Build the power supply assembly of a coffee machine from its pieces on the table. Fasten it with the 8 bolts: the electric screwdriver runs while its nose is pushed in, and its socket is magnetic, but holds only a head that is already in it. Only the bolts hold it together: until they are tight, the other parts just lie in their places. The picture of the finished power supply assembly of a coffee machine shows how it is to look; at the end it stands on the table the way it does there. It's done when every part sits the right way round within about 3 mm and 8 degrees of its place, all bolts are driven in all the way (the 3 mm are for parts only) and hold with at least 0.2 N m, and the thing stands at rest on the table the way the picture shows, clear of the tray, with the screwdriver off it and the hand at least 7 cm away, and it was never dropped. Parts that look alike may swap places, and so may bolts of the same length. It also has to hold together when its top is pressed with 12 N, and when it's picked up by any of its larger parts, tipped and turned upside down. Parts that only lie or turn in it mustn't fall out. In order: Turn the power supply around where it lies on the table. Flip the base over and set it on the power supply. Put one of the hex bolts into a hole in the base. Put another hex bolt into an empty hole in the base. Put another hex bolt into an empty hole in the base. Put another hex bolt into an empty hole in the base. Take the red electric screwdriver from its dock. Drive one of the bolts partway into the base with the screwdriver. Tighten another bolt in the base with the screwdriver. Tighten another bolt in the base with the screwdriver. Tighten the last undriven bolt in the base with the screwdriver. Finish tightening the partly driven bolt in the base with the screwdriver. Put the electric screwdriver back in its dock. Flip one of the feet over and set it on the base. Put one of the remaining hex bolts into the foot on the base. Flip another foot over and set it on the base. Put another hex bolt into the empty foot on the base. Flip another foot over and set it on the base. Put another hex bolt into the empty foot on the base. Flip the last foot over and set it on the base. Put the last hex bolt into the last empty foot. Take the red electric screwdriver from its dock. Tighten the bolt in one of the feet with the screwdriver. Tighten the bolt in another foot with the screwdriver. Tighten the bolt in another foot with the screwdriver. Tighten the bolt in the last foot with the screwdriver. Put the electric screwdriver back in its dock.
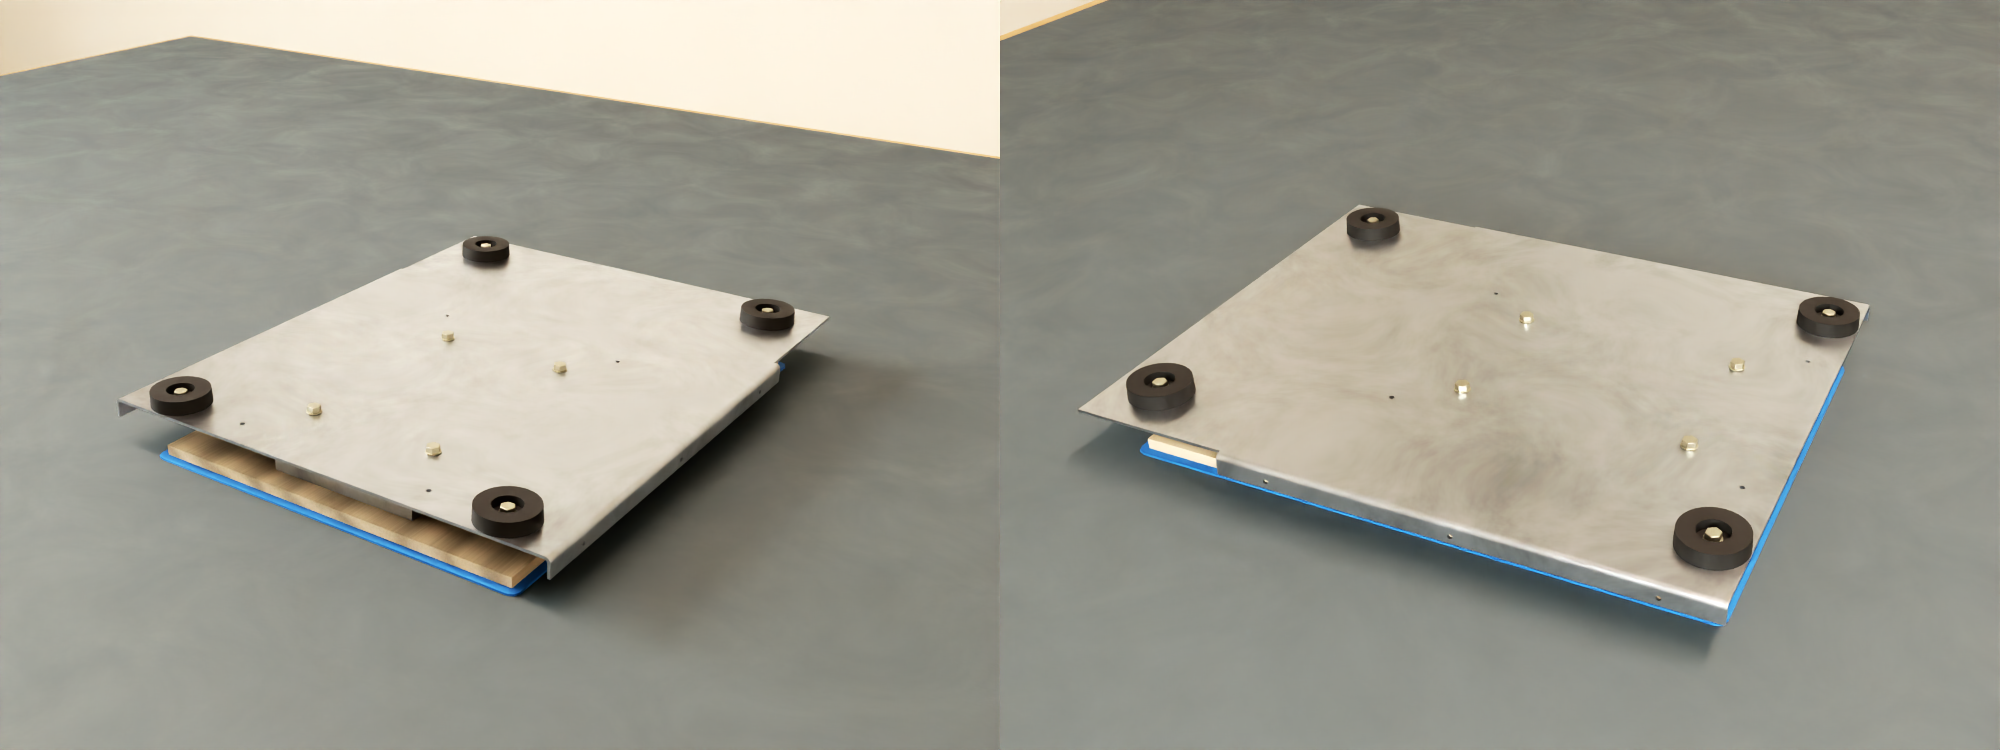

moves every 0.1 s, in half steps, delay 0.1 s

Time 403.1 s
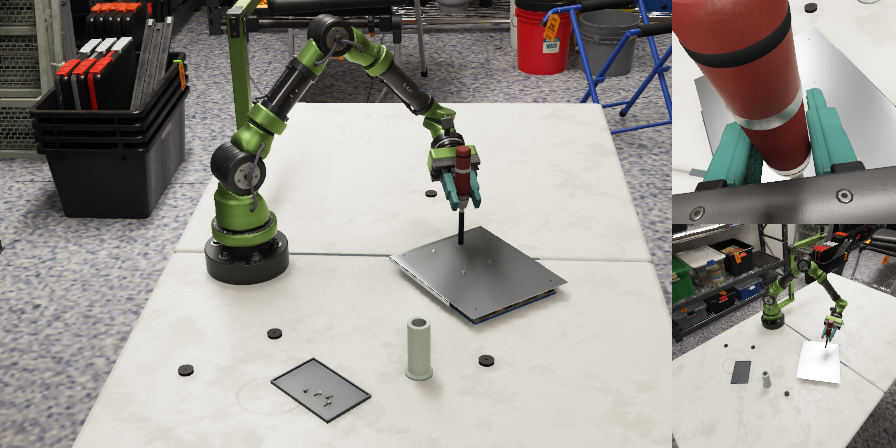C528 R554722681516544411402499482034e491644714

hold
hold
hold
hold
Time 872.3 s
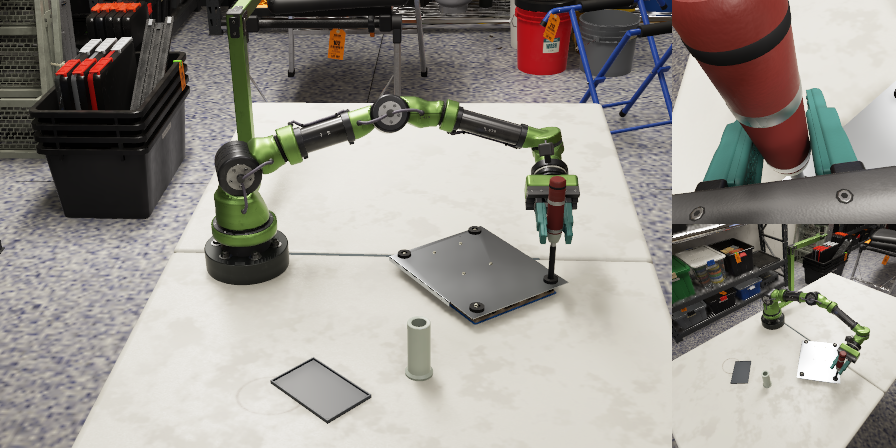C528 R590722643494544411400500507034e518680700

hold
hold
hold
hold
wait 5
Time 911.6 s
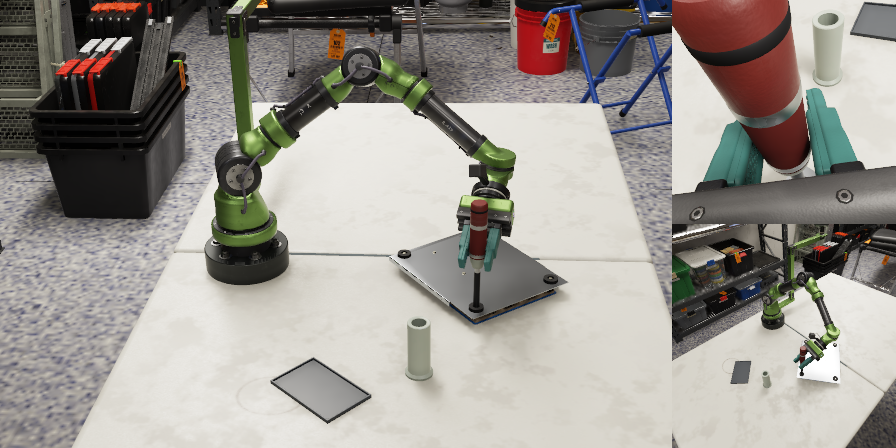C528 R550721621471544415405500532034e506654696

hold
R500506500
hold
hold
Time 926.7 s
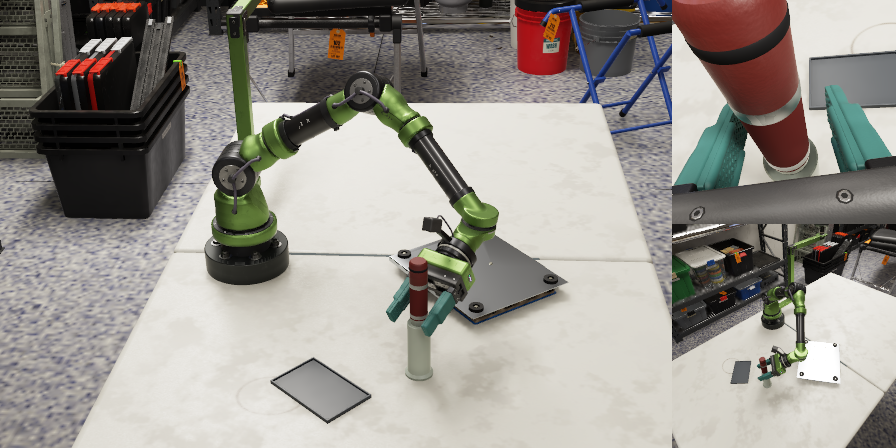C528 R519726586442544431424500565060e508659675

R538472546
R540472547
R534478538
R521486523
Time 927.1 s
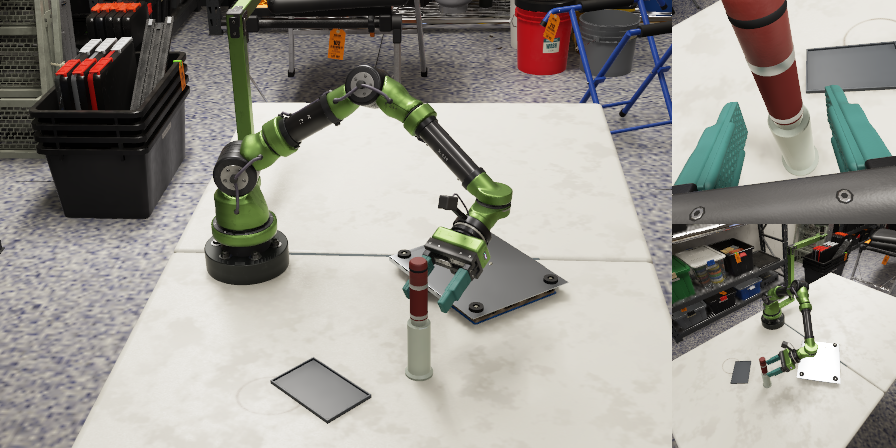C528 R527720596442544431424501564060e508658680

R509494510
R503498503
hold
hold
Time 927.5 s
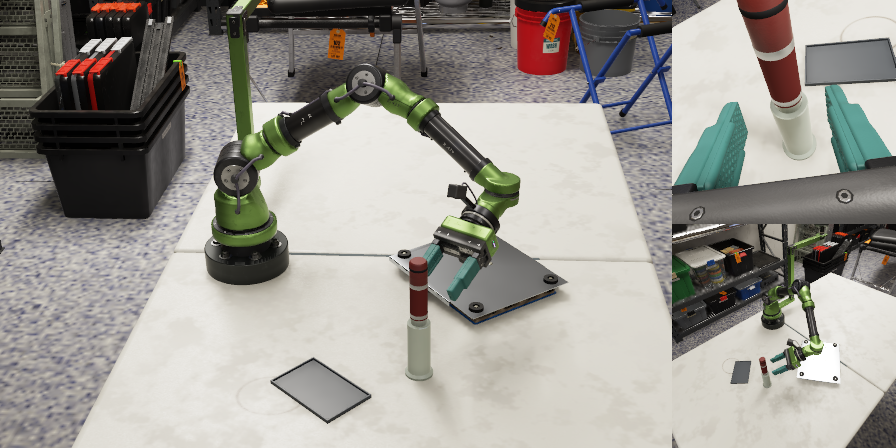C528 R530718599442544431424500565060e509659682

hold
hold
hold
hold
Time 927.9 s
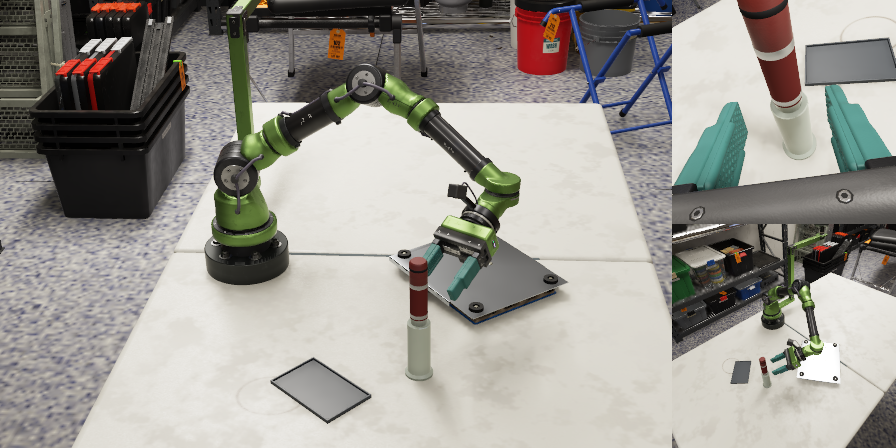C528 R530718599442544431424500565060e509659682

hold
hold
hold
hold
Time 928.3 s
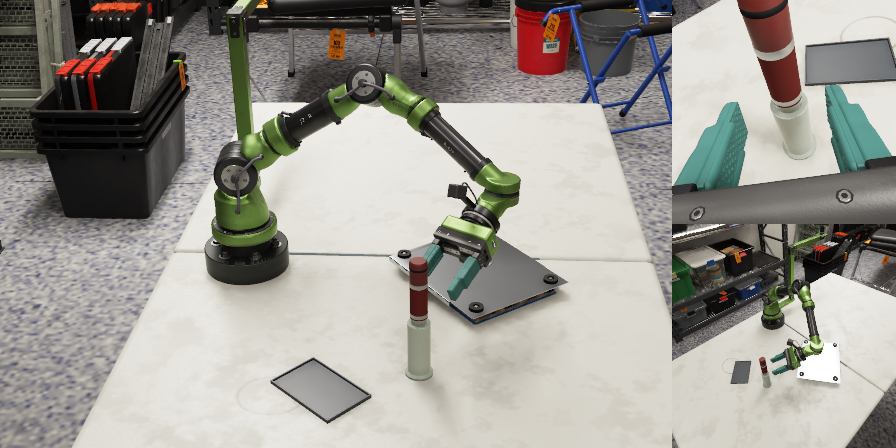C528 R530718599442544431424500565060e509659682

done
